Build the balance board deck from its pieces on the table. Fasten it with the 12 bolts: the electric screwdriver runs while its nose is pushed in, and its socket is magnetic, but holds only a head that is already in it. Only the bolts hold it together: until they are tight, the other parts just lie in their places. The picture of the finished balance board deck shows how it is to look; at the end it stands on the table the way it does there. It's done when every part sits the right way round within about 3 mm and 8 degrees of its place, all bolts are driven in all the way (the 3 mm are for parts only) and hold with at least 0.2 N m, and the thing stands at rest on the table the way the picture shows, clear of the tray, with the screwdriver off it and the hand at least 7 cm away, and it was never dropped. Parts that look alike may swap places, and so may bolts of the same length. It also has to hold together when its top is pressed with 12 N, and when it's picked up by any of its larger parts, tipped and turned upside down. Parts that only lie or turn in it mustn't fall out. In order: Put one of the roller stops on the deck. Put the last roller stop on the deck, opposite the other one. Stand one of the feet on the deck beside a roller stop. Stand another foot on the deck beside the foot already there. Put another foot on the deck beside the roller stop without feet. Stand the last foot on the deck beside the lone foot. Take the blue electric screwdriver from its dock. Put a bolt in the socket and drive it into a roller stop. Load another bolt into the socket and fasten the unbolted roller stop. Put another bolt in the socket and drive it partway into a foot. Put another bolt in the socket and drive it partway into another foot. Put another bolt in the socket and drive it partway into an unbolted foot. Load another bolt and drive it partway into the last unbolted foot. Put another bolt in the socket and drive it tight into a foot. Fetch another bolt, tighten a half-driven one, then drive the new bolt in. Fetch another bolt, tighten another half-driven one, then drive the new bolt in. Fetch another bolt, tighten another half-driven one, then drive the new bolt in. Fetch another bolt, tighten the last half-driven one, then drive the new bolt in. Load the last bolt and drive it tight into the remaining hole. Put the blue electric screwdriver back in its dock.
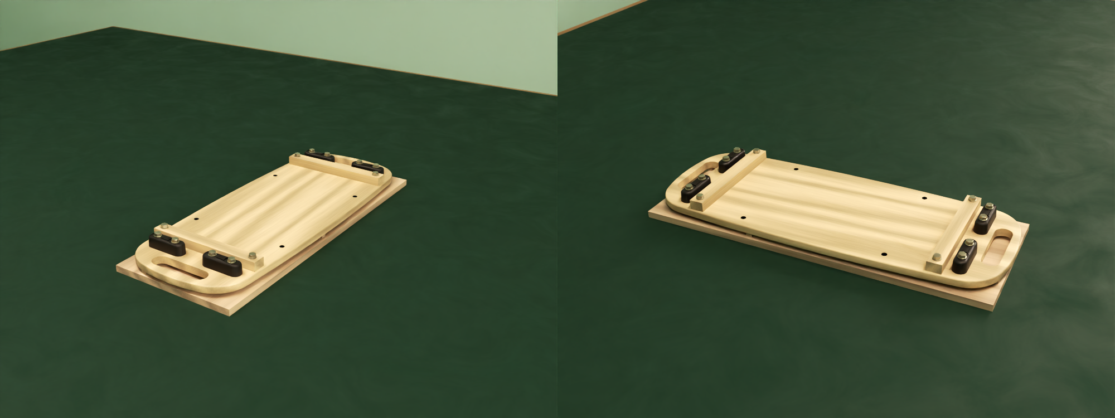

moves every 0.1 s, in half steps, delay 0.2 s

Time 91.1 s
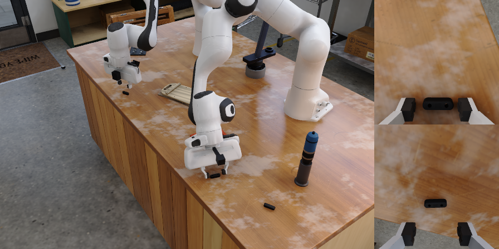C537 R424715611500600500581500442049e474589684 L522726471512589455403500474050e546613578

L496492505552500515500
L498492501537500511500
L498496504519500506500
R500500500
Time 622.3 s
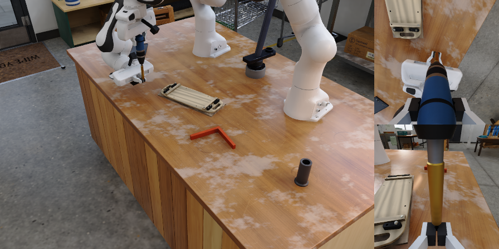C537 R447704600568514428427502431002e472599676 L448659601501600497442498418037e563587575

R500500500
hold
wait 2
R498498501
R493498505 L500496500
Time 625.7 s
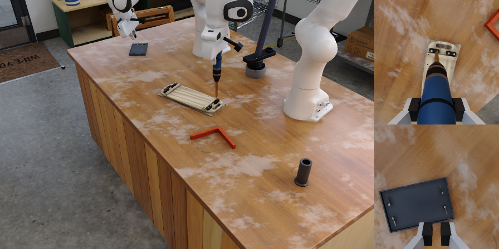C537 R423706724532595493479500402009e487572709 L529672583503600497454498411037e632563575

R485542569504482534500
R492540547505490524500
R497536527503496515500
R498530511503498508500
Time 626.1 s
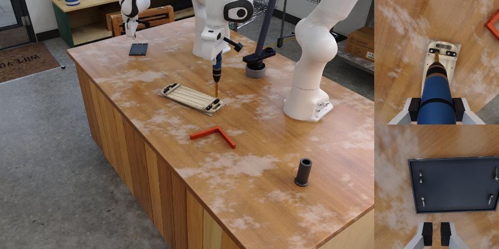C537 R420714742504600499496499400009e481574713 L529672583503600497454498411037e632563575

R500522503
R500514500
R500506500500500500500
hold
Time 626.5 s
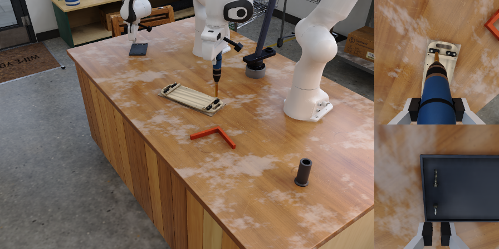C537 R420720745497600501498501400009e475578714 L528672583503600497454498411037e632563575

hold
hold
hold
hold
hold
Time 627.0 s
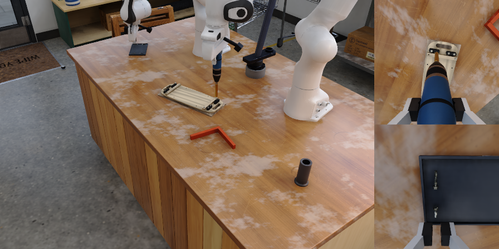C537 R420721745497600501498501400009e474578715 L528672583503600497454498411037e632563575

hold
hold
hold
hold
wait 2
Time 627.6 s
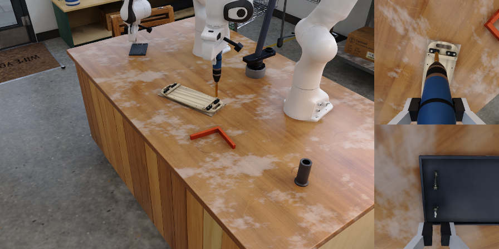C537 R420721745497600501498501400009e474578715 L528672583503600497454498411037e632563575

hold
hold
hold
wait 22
L500500500
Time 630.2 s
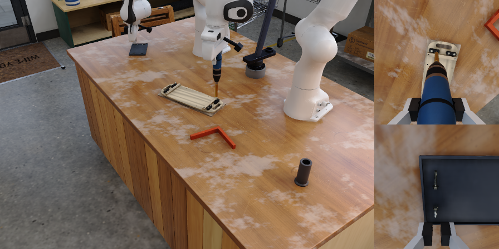C537 R420721745497600501498501400009e474578715 L528672583503600497454498411037e632563575

L499504498
L497506500
L497504500
L497504500
L498504501
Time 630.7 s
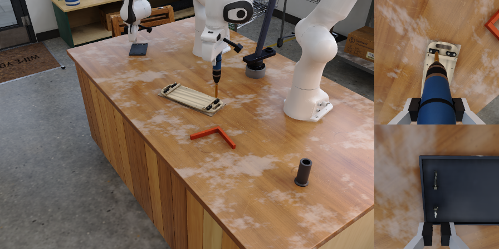C537 R420721745497600501498501400009e474578715 L528673583503600497454498411037e631563575

L500504500
L502504499
L502506499
L502506499
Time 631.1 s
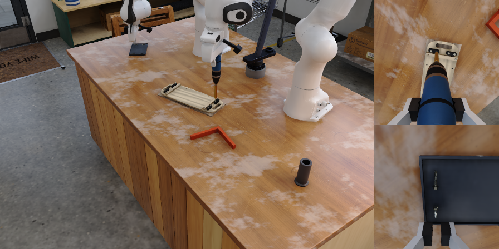C537 R420721745497600501498501400009e474578715 L528674583503600497454498411037e629563575

L500506500
L500504500
L500502500
L497500500
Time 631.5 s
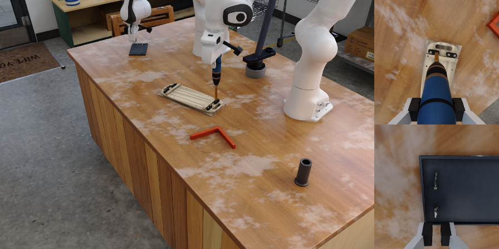C537 R420721745497600501498501400009e474578715 L528676583503600497454498411037e628563575

hold
L499500498
hold
L502498499
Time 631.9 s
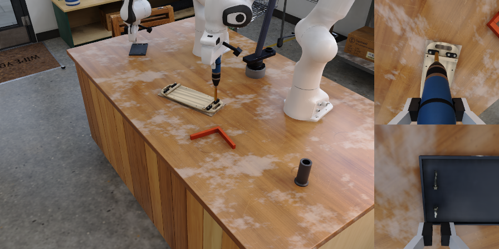C537 R420721745497600501498501400009e474578715 L528677583503600496454498411037e627563575

hold
L503498500
L502498503
L502500503
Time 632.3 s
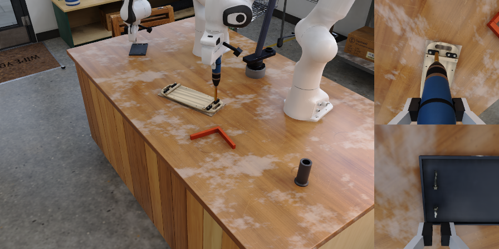C537 R420721745497600501498501400009e474578715 L528677583503600497454498411037e628563575

hold
L498500501
hold
L499498498
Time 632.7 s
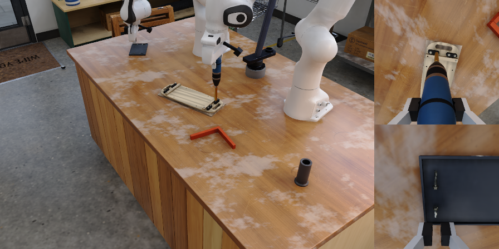C537 R420721745497600501498501400009e474578715 L528677583502600496454498411037e628563575

hold
hold
hold
hold
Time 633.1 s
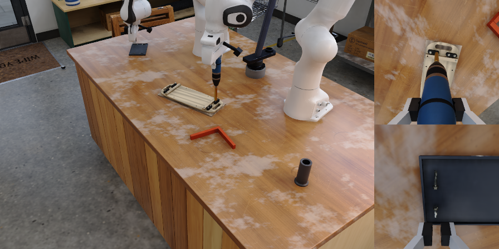C537 R420721745497600501498501400009e474578715 L528677583503600496454498411037e628563575

hold
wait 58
R501500502502500499505
R504502502506500498500
R507508500510502497500
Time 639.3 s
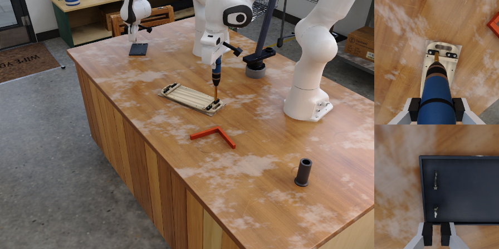C537 R420721745497600501498501400009e474578715 L528677583503600496454498411037e628563575

R512512499513502498497
R510512500513502498500
R506512501
R502510499503500500500
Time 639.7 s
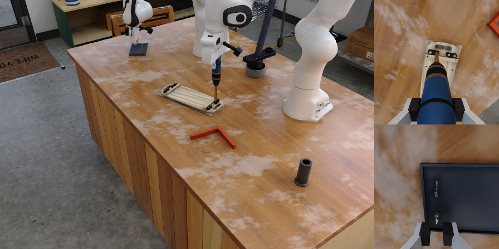C537 R421723745499600509497509400014e473580711 L528677583503600496454498411037e628563575

R500508500
R500506500
hold
hold
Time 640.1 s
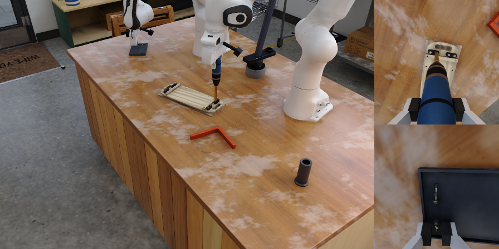C537 R422725745499599511497511401012e472581709 L528677583503600496454498411037e628563575

R500500500
R500500500500500500496
hold
hold
hold
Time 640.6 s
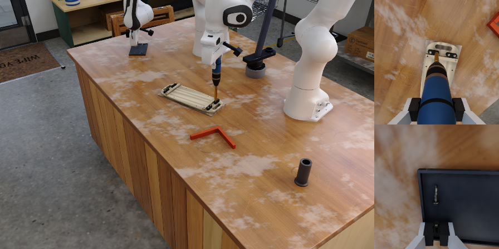C537 R422725745499599511497511401007e471582709 L528677583503600496454498411037e628563575

hold
R500500497
R501500494
R500500490
R500500490
R501498492
R502498496500500500503
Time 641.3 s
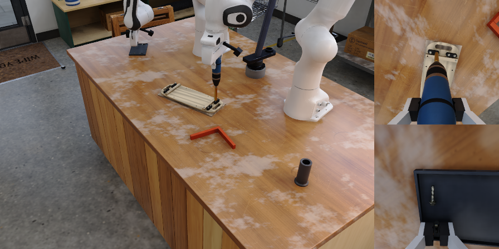C537 R422725744499599511497511401007e471582708 L528677583503600496454498411037e628563575

hold
R500500500
R499498498
R497492500497500500500
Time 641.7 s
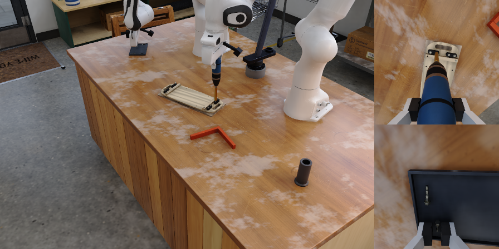C537 R422725743499599511497511401009e472581708 L528677583503600496454498411037e628563575

R493486500491500501500
R488484501487500502500
R488486501487500502500
R491490501490500503500
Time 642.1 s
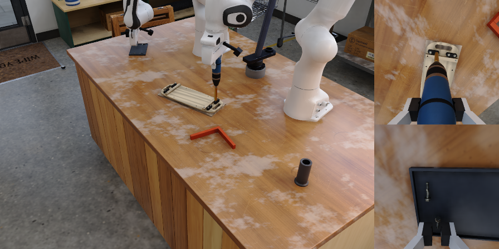C537 R422724743499600508497508400009e473580709 L528677583503600496454498411037e628563575

R494494502
hold
hold
hold
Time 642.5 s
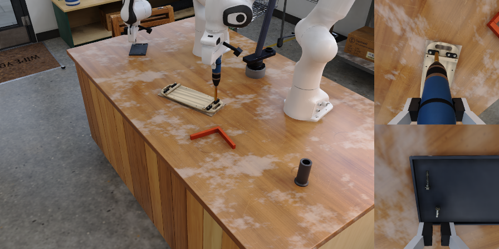C537 R419721743497600501497501400009e475578714 L528677583503600496454498411037e628563575

hold
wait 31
R500504500500502500500 L500500500
R502508499500506500500 L500502500
R502514499500506500500 L500504500
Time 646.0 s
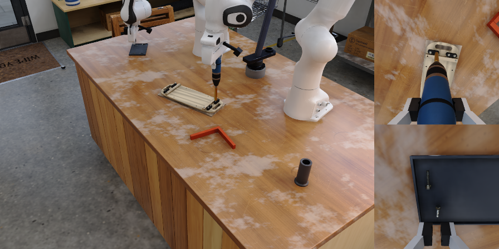C537 R419721743497600501496501400009e475578714 L528677583503600496454498411037e628563575

R502516499500506500500 L500508500
R502514499
R499510498
R498506501
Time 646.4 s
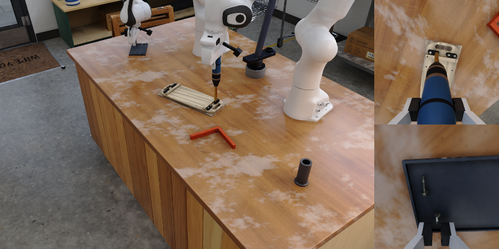C537 R420724743498600501492501400009e472580714 L528677583503600496454498411037e627563575

R498504501 L502506499
R500502500 L500506500
R500502500 L500506500
R500502500
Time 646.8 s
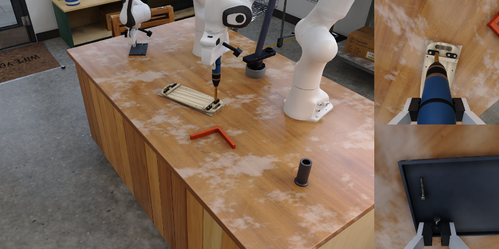C537 R420726743498600501492501400009e471581714 L528677583503600497454498411037e627563575

hold
hold
L501506502
hold
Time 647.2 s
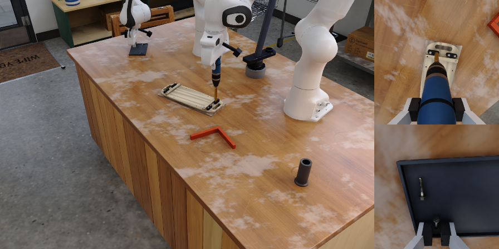C537 R420726743498600501492501400009e471581714 L528678583503600496454498411037e627563575

hold
L502506499
hold
hold
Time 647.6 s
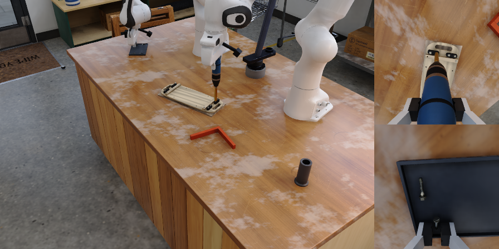C537 R420726743498600501492501400009e471581714 L528678583503600496454498411037e627563575

L500504500
hold
hold
hold
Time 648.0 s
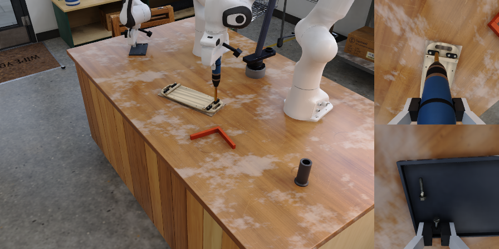C537 R420726743498600501492501400009e471581714 L528678583503600496454498411037e627562575

L501504502
hold
L501500502
L500498500
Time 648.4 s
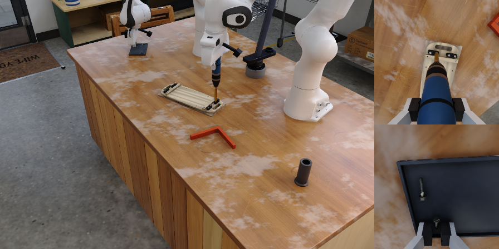C537 R420726743498600501492501400009e471581714 L528678583503600496454498411037e626562575

L500496500
hold
hold
L500496500
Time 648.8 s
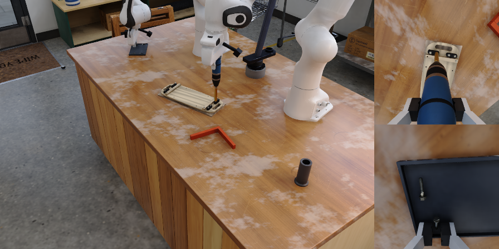C537 R420726743498600501492501400009e471581714 L528678583503600496454498411037e627563575

hold
hold
hold
hold
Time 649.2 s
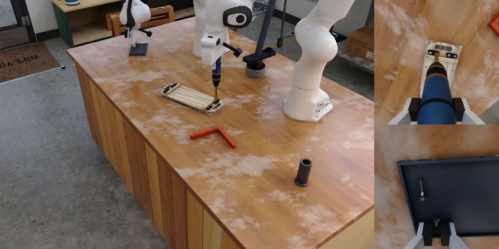C537 R420726743498600501492501400009e471581714 L528678583503600497454498411037e627563575

hold
hold
hold
hold
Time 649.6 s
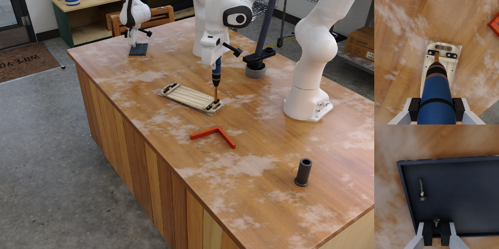C537 R420726743498600501492501400009e471581714 L528677583503600497454498411037e627563575

hold
hold
hold
hold
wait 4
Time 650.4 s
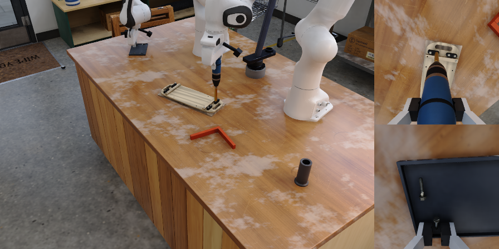C537 R420726743498600501492501400009e471581714 L528677583503600497454498411037e627563575

hold
hold
hold
hold
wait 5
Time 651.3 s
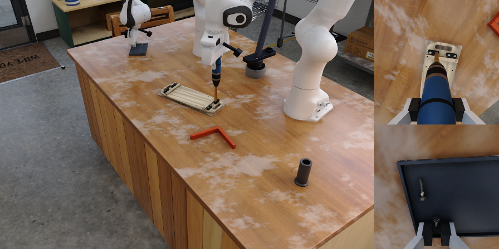C537 R420726743498600501492501400009e471581714 L528677583503600497454498411037e627563575

hold
R500500500500500500490 L500498500
L500500500
L500502500
L500504500
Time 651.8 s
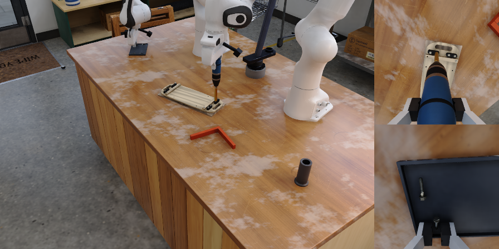C537 R420726743498600501492501400009e471581714 L528678583503600497454498411037e627563575

L500506497
hold
L502506499
L500506500
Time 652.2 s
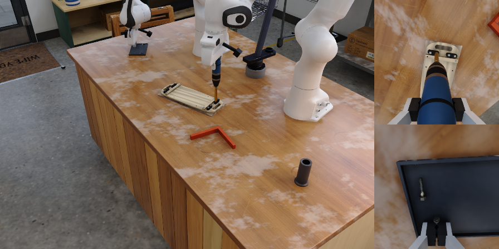C537 R420726743498600501492501400002e471581714 L528678583503600497454499411037e627562575

hold
L500506500
hold
hold
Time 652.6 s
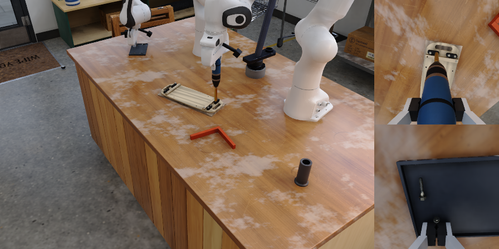C537 R420726743498600501492501400002e471581714 L528678583503600497454499411037e626562575

hold
hold
hold
L500506500
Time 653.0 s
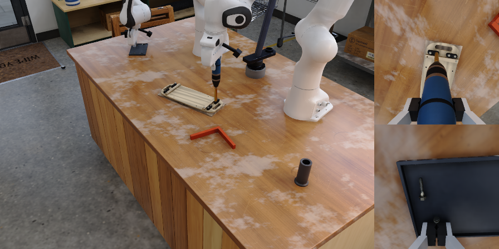C537 R420726743498600501492501400002e471581714 L528678583503600497454499411037e626562575

hold
hold
L502506499
hold
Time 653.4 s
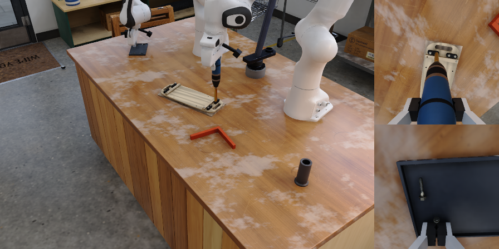C537 R420726743498600501492501400002e471581714 L528678583504600497454499411037e626562575

hold
hold
hold
L503506500
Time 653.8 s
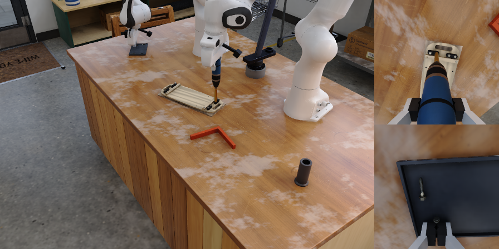C537 R420726743498600501492501400002e471581714 L528679583503600497454499411037e626562575

hold
L500506500
L500506500
hold
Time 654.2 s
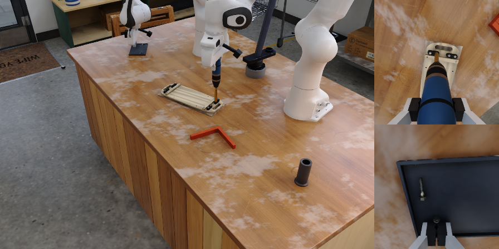C537 R420726743498600501492501400002e471581714 L528679583503600497454498411037e626562575

hold
L501508502
hold
hold
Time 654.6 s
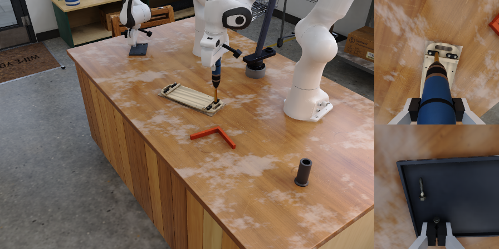C537 R420726743498600501492501400002e471581714 L528679583503600497454498411037e626562575

L502508499
hold
hold
hold
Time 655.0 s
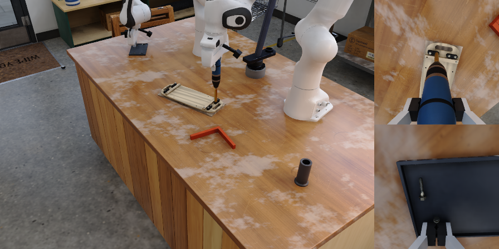C537 R420726743498600501492501400002e471581714 L528679583503600496455498411036e625562575

hold
hold
hold
hold
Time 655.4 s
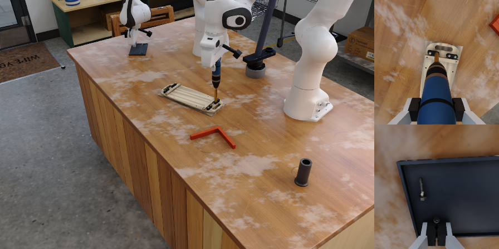C537 R420726743498600501492501400002e471581714 L528679583503600497454498411036e625562575

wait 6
L500504500
hold
L498502501500500500500
L493500505498500497500
L488498511494500492500
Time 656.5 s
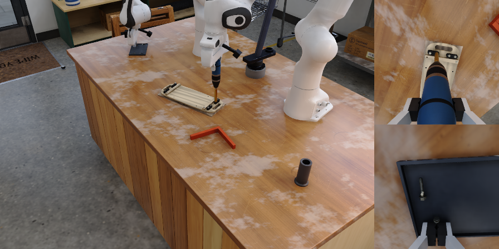C537 R420726743498600501492501400002e471581714 L528679583504600497454499411036e625562575

L480502517489500488500
L473504521487500482500
L469506522486500480500
L470508524487500482500
